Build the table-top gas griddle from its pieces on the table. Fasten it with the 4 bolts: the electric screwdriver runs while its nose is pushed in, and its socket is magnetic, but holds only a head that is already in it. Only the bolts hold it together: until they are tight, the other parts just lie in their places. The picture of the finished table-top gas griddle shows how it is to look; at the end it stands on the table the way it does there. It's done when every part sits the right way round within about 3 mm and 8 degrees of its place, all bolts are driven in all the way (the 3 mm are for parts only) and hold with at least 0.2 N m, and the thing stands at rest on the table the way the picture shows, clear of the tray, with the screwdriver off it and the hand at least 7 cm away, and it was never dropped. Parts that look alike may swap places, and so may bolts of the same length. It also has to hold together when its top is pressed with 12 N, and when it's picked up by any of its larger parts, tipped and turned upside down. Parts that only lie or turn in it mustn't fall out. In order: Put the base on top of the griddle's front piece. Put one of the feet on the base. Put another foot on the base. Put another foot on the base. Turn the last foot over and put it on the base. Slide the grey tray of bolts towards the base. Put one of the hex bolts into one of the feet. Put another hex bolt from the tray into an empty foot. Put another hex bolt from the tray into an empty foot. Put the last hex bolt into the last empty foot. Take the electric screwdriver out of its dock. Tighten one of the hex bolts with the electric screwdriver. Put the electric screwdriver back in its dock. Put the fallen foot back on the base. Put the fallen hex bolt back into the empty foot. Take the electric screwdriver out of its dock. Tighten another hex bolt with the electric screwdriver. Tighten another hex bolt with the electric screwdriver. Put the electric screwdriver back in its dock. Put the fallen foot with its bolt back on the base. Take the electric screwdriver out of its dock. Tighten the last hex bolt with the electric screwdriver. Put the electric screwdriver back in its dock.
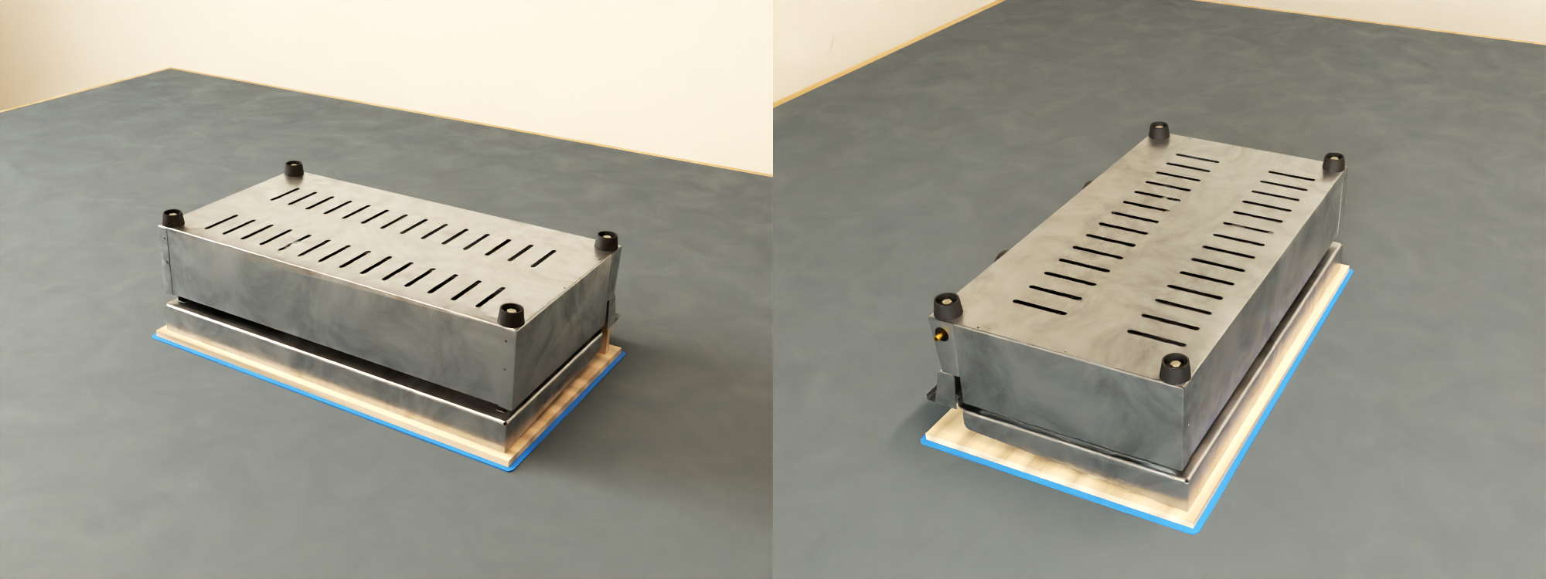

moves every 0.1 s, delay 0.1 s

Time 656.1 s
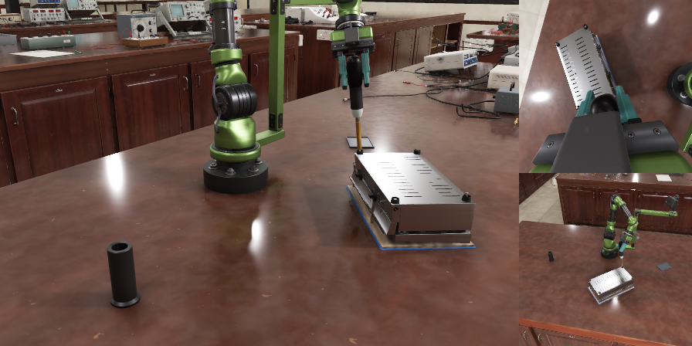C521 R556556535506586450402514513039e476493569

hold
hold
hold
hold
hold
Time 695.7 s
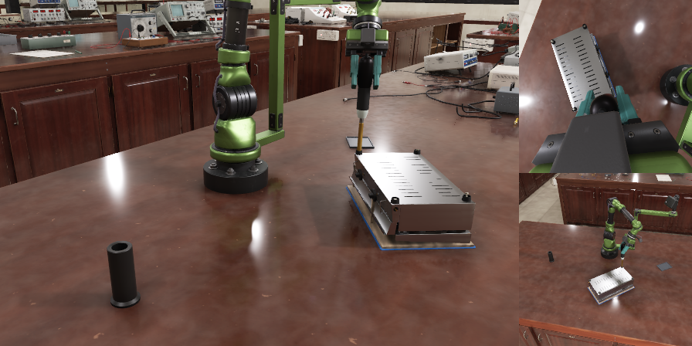C521 R562556536493586449401500513039e490491555

hold
hold
hold
hold
hold
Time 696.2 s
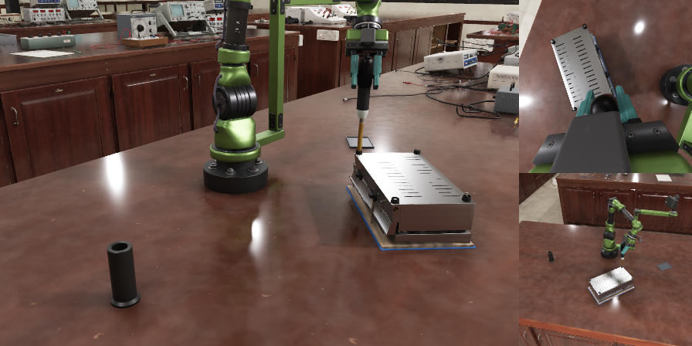C521 R562556536493586449401500513039e490491555

hold
hold
hold
hold
hold
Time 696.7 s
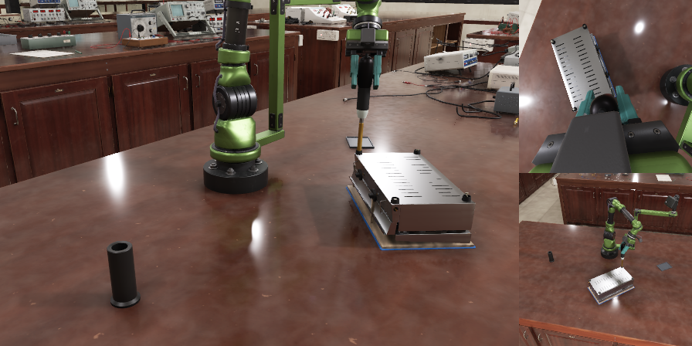C521 R562556536493586449401500513039e490491555

hold
hold
hold
hold
hold
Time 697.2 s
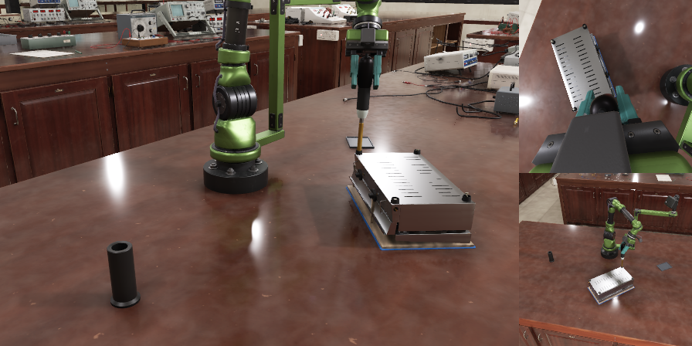C521 R562556536493586449401500513039e490491555

hold
hold
hold
hold
hold
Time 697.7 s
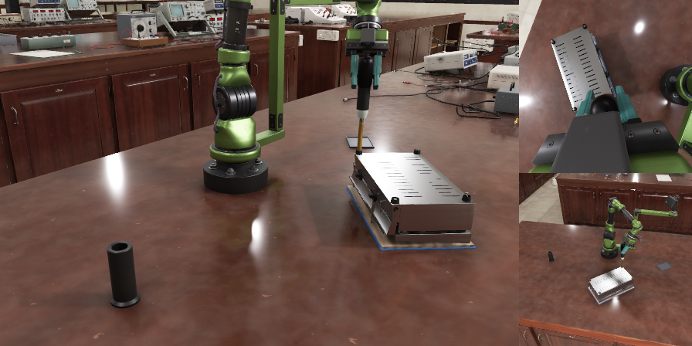C521 R562556536493586449401500513039e490491555

hold
hold
hold
hold
hold
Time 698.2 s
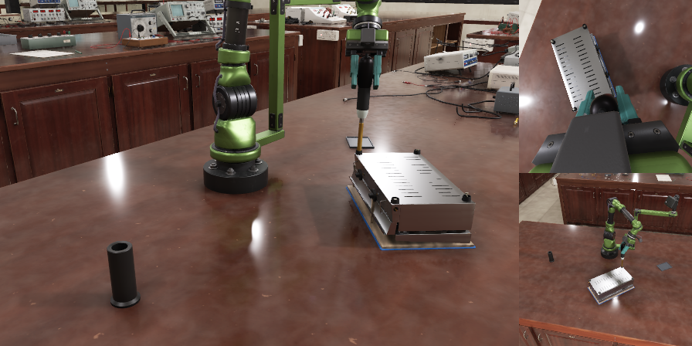C521 R562556536493586449401500513039e490491555

hold
hold
hold
hold
hold
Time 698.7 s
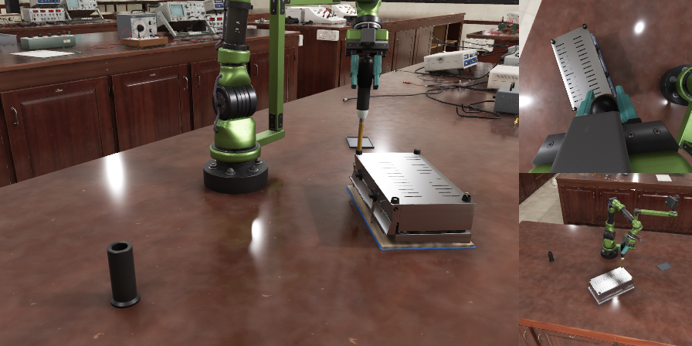C521 R562556536493586449401500513039e490491555

hold
hold
hold
hold
R500501500
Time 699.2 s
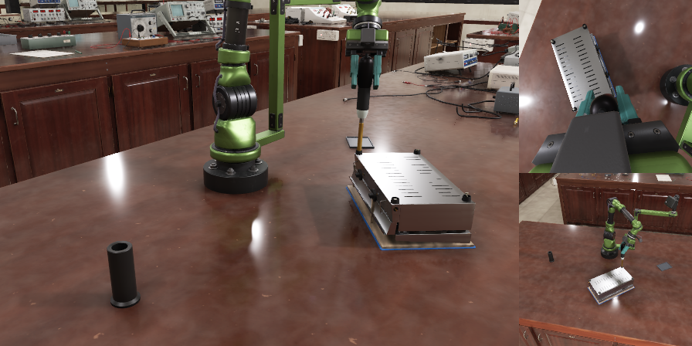C521 R562556536493586449401500513039e490491555

R501502500
R501503500
R501503501
R500504502
R499504501
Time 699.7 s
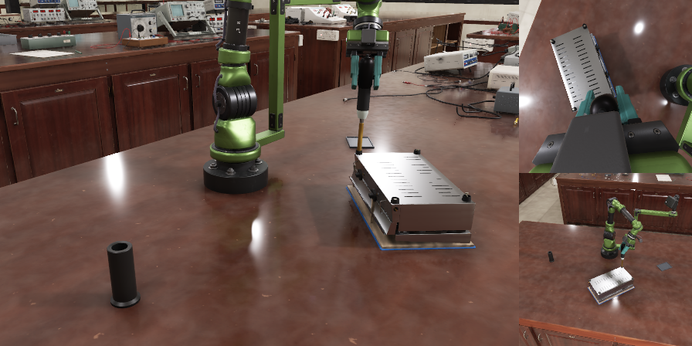C521 R562557536493586449401500513039e491491554

hold
R499503500
R499503499
hold
R500503499
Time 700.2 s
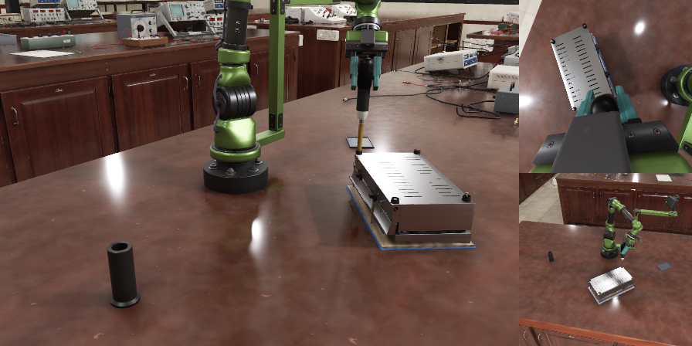C521 R561557536494586449401500513039e490491555

hold
R501503500
hold
hold
R500503501
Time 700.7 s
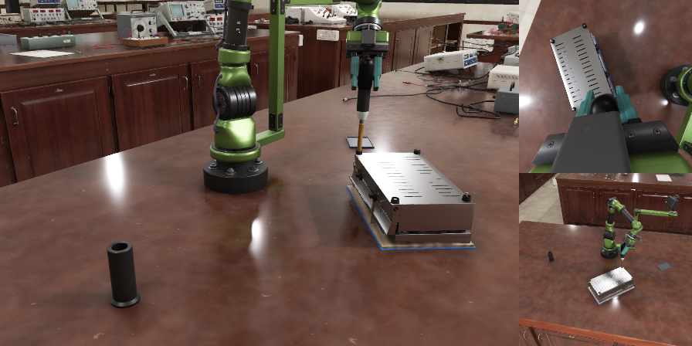C521 R562557536493586449401500513039e491491554

hold
R499503500
hold
R500503500
R500503500
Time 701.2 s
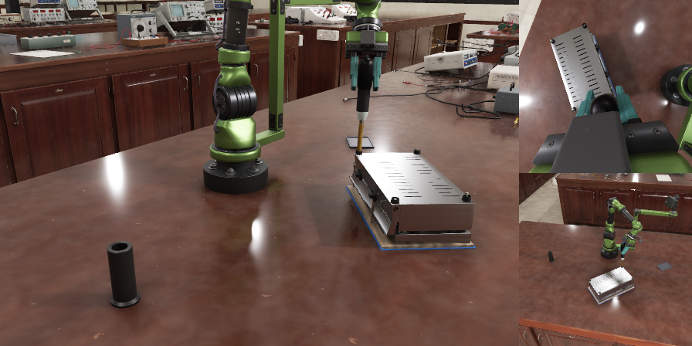C521 R562557536493586449401500513039e490491554

hold
R500503500
hold
hold
R500503500
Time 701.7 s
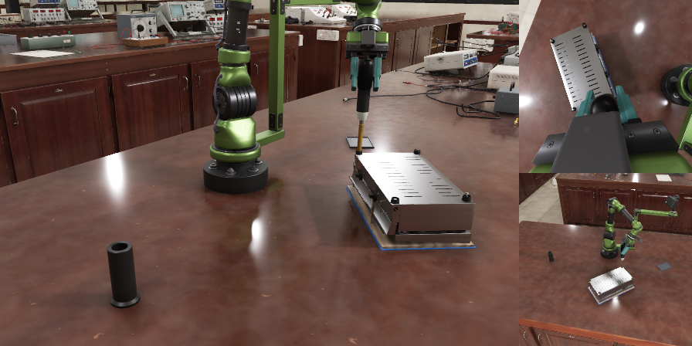C521 R562558536493586449401500513039e491491554

hold
hold
R500503500
hold
R500503500
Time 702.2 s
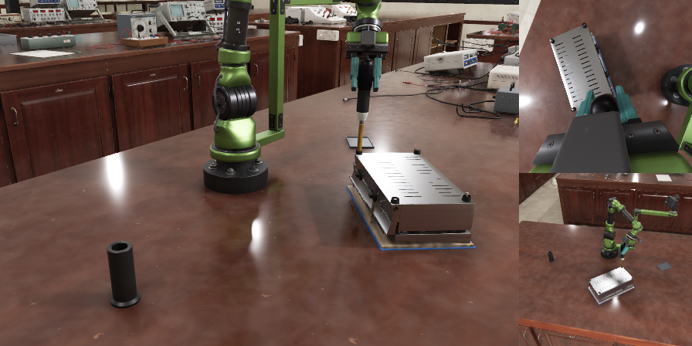C521 R562558536493586449401500513039e491491554

hold
R500503500
hold
R500503500
R500504500
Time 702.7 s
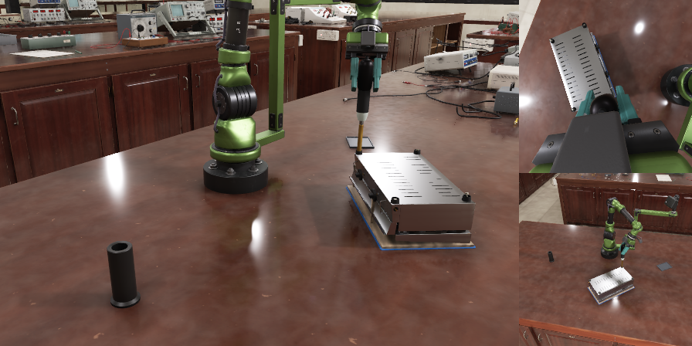C521 R562558536493586449401500513039e491491554

hold
hold
hold
hold
hold
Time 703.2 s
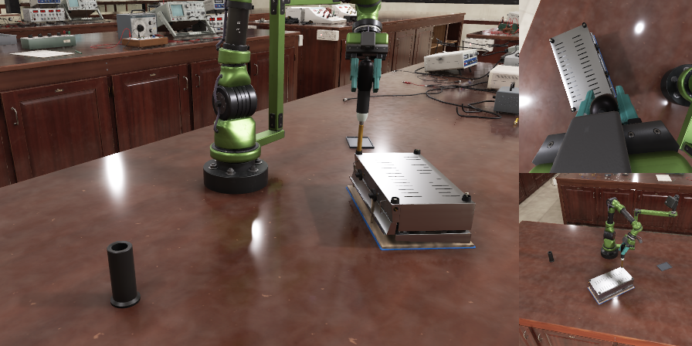C521 R562558536493586449401500513039e491491554

hold
hold
hold
hold
hold
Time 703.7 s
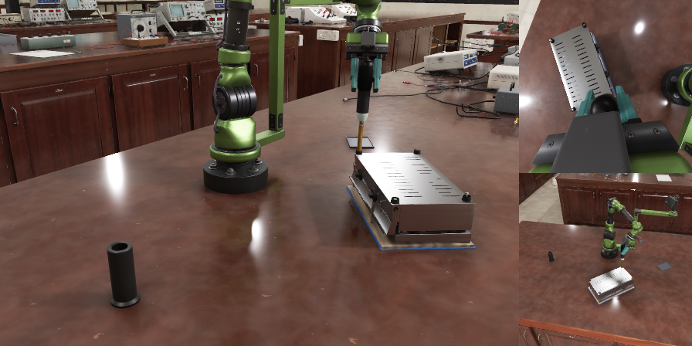C521 R562558536493586449401500513039e491491554

hold
hold
hold
hold
hold
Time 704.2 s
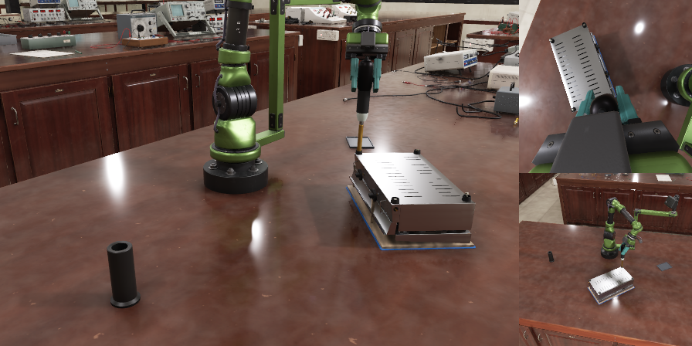C521 R562558536493586449401500513039e491491554

hold
hold
hold
hold
hold
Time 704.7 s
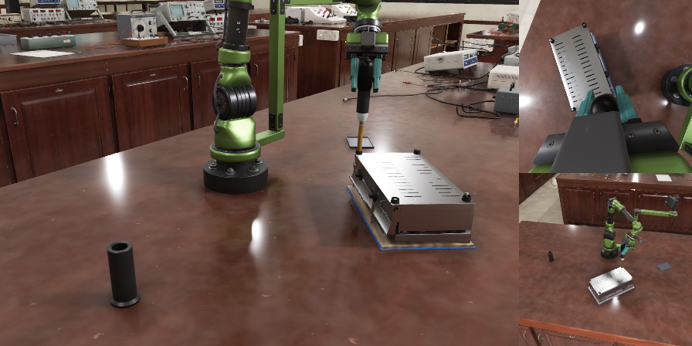C521 R562558536493586449401500513039e491491554

hold
hold
hold
hold
hold
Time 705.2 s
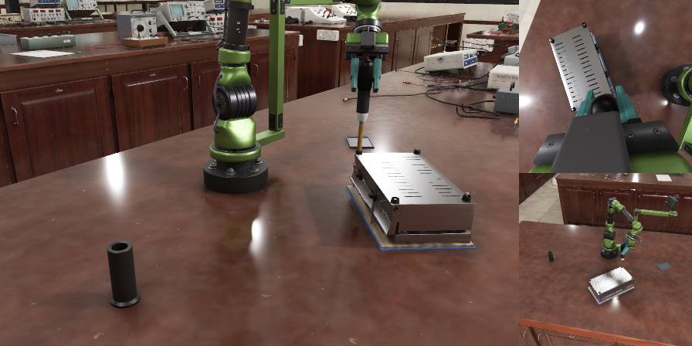C521 R562558536493586449401500513039e491491554

hold
hold
hold
hold
hold
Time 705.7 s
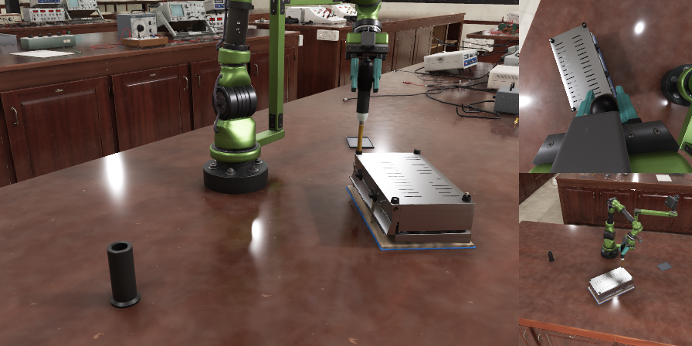C521 R562558536493586449401500513039e491491554

hold
hold
hold
hold
hold
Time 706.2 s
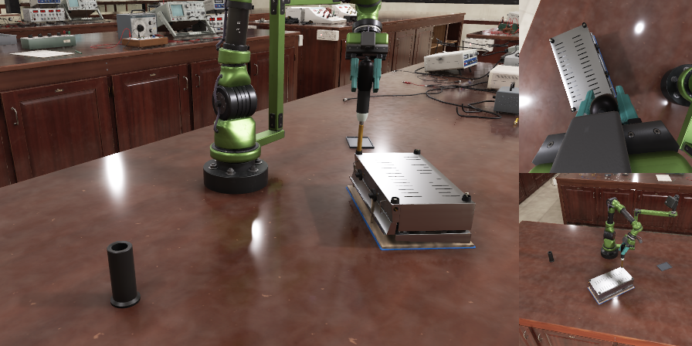C521 R562558536493586449401500513039e491491554

hold
hold
hold
hold
hold
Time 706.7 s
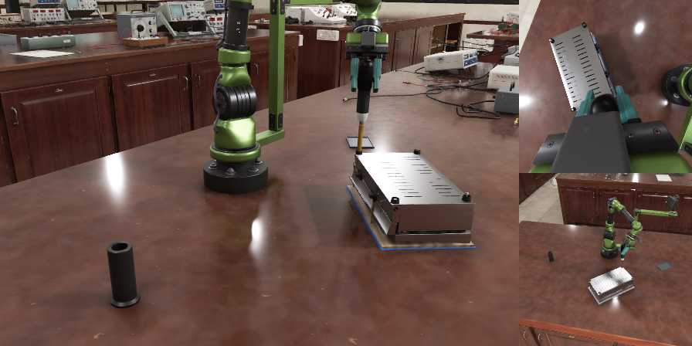C521 R562558536493586449401500513039e491491554

hold
hold
hold
hold
hold
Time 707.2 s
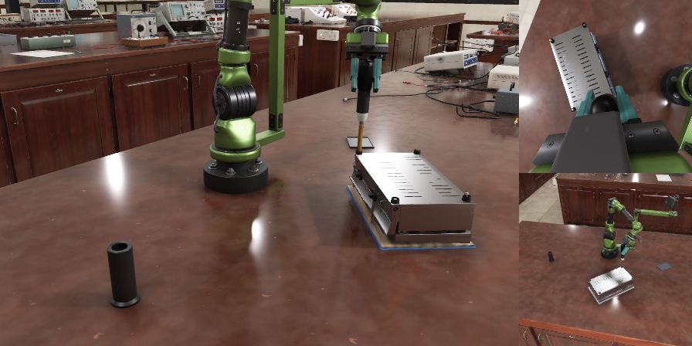C521 R562558536493586449401500513039e491491554

hold
hold
hold
hold
hold
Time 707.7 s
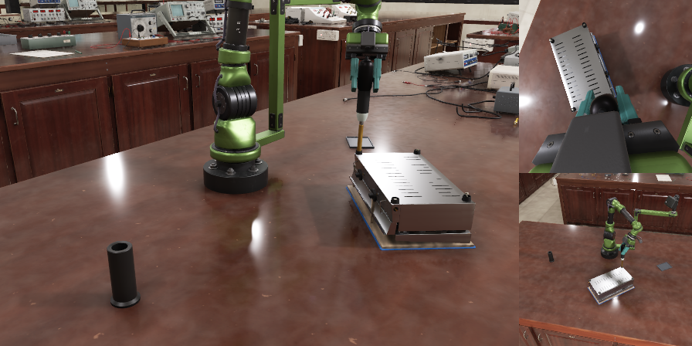C521 R562558536493586449401500513039e491491554

hold
hold
hold
hold
hold
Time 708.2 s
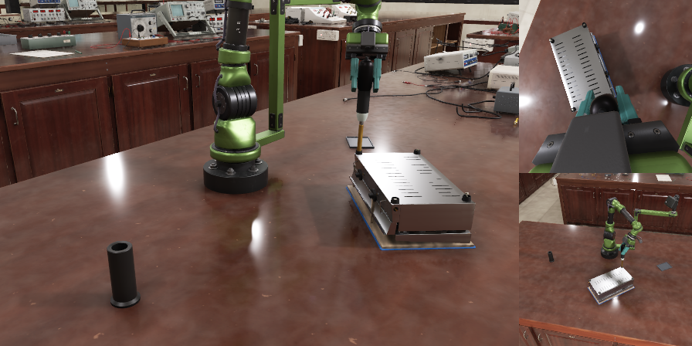C521 R562558536493586449401500513039e491491554

hold
hold
hold
hold
hold
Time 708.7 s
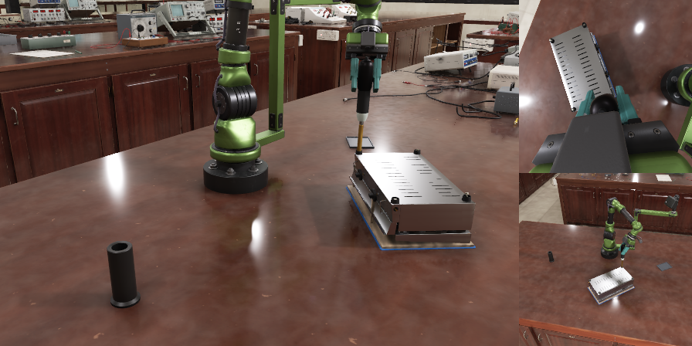C521 R562558536493586449401500513039e491491554

hold
hold
hold
hold
hold
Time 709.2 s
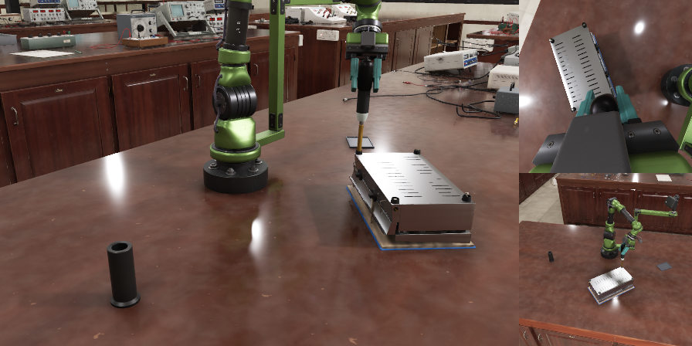C521 R562558536493586449401500513039e491491554

hold
hold
hold
hold
hold
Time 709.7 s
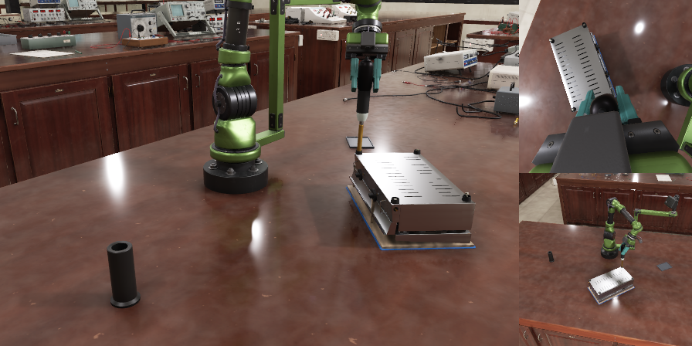C521 R562558536493586449401500513039e491491554

hold
hold
hold
hold
hold
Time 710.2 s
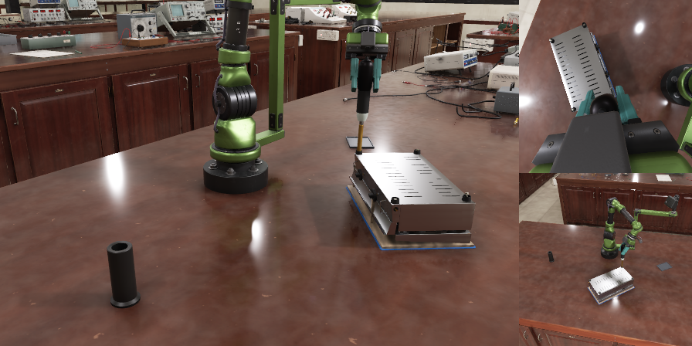C521 R562558536493586449401500513039e491491554

hold
hold
hold
hold
hold
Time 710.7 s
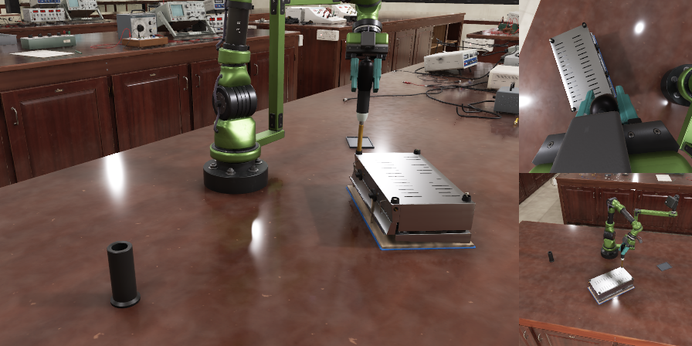C521 R562558536493586449401500513039e491491554

hold
hold
hold
hold
hold
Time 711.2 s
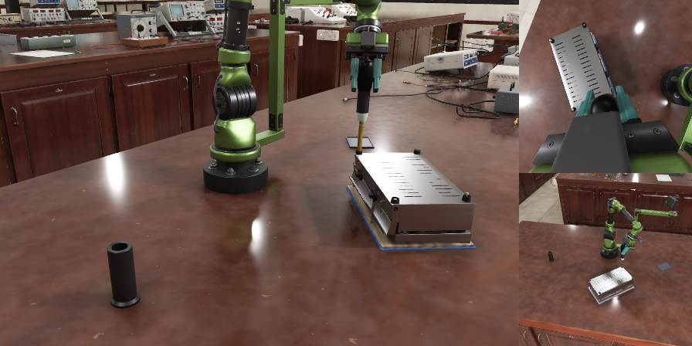C521 R562558536493586449401500513039e491491554

hold
hold
hold
hold
hold
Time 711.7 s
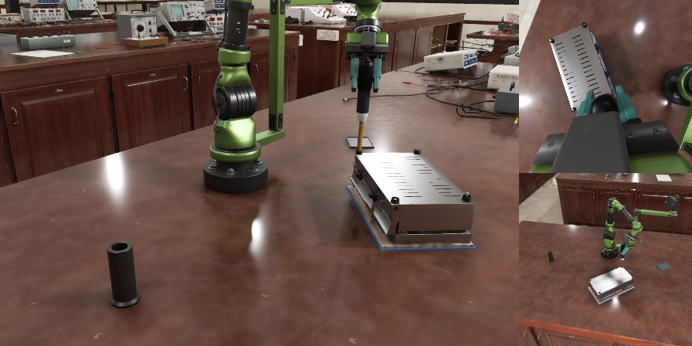C521 R562558536493586449401500513039e491491554

hold
hold
hold
hold
hold
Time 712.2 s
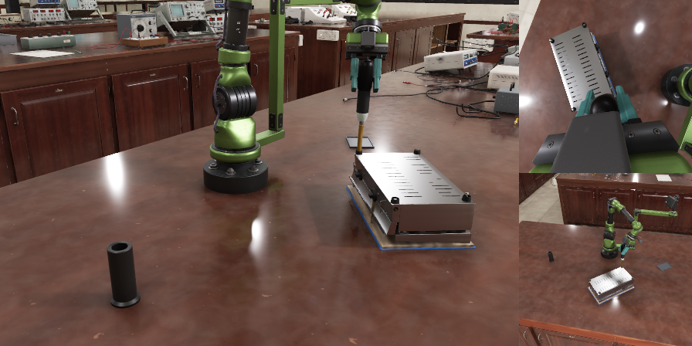C521 R562558536493586449401500513039e491491554

hold
hold
hold
hold
hold
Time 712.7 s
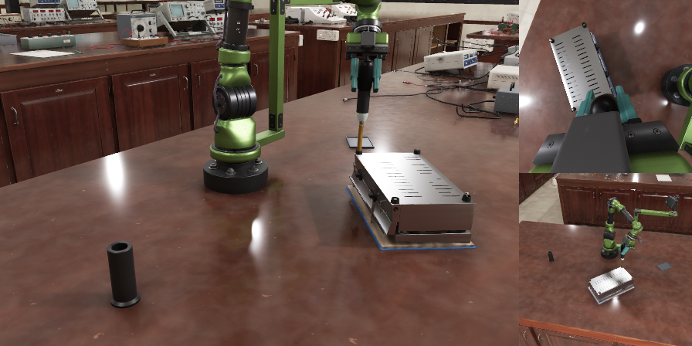C521 R562558536493586449401500513039e491491554

hold
hold
hold
hold
hold
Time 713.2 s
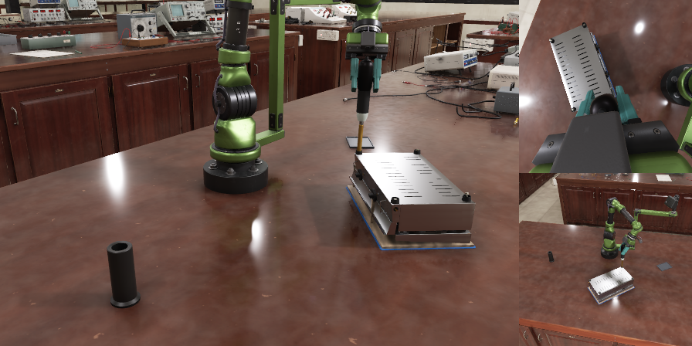C521 R562558536493586449401500513039e491491554

hold
hold
hold
hold
hold
